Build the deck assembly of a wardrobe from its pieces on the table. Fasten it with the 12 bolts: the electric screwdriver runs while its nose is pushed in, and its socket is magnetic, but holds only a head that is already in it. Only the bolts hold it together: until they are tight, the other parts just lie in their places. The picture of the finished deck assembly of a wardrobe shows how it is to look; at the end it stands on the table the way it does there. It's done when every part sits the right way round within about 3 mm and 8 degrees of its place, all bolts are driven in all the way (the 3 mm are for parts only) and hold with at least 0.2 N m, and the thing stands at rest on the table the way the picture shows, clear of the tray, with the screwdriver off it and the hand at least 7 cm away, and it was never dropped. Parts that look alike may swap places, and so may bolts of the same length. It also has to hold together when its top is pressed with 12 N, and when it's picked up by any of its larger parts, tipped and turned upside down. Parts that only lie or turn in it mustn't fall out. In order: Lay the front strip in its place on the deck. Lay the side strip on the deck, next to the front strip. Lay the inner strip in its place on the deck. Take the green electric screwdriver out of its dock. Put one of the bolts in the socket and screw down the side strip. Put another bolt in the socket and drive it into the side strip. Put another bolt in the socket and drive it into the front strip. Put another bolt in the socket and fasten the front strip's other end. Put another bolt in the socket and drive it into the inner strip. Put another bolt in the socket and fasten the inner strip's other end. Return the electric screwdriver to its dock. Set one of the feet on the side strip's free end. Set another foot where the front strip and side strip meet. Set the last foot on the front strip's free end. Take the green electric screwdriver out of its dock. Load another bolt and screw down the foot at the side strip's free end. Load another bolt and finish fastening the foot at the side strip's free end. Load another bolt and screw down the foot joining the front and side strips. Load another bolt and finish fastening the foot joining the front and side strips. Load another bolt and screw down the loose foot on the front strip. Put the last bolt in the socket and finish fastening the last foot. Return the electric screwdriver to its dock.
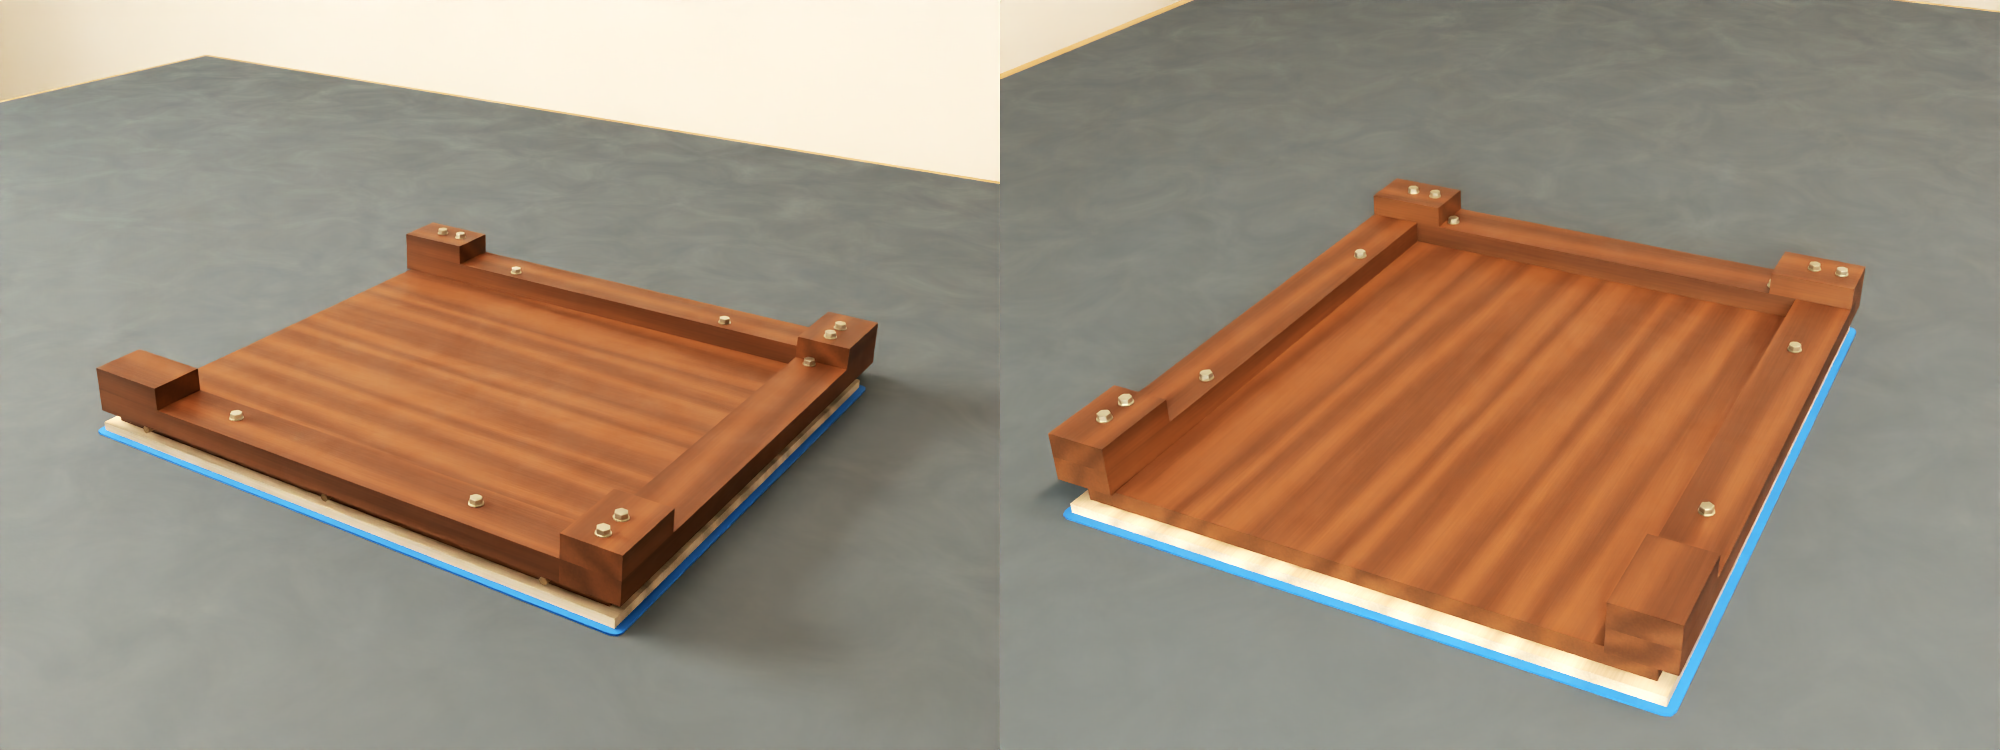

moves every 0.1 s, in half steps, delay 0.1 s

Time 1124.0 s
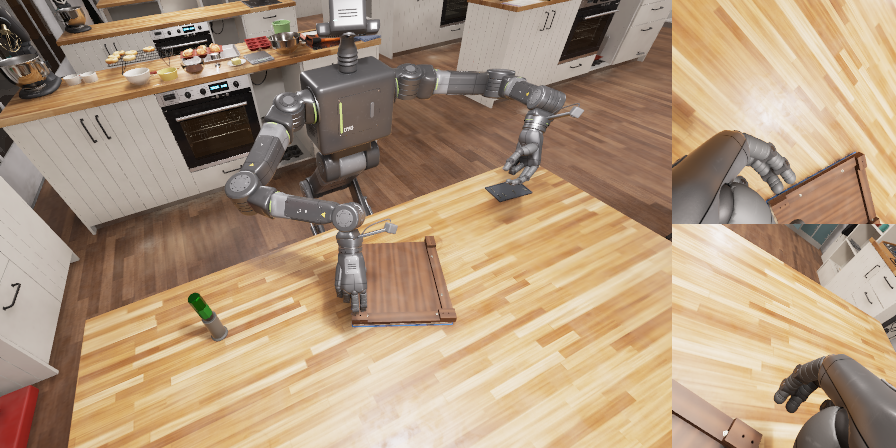C543 R501685370499600501500501400043t515518624i524576625m506576626r490540566l479539559e428637426 L614645442420534451452414518032t515477624i524429625m506430625r490460566l478460560e636623548

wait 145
Rt504502501i500500499
Rt525513499i499501495m500502498r500500503l500500501
Rt547535488i499499489m499505495r499504514l499500507
Rt549555470i499504484m499507490r498517529l495508519
Rt523566457i500503485m499507489r497528532l492520527
Rt504548465i500506491m499506493r498529525l493528523
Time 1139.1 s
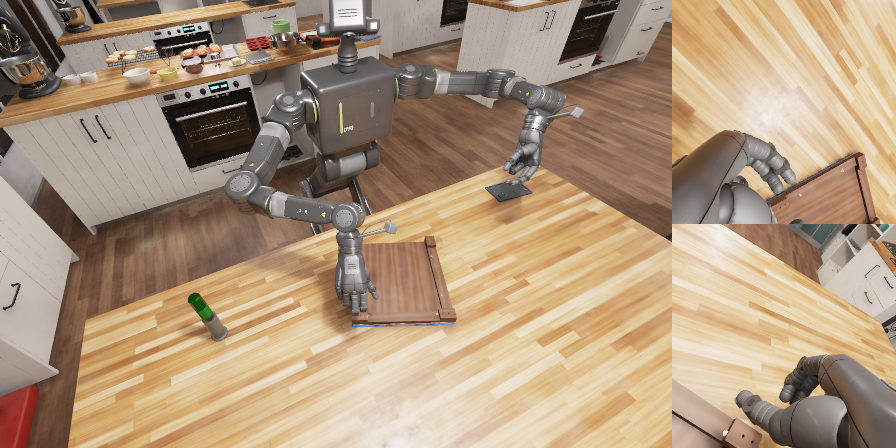C543 R501685370499600501500501400005t568558608i523576612m505580618r488548587l475542572e428637426 L614645442420534451452414518032t515477624i524429625m506430625r490460566l478460560e636623548

Rt495525481i500503496m500503495r499523512
Rt498508493r499514504
Rt499504496i500501499r500507501l497504501
Rt498501500l498502501
Rt498501500
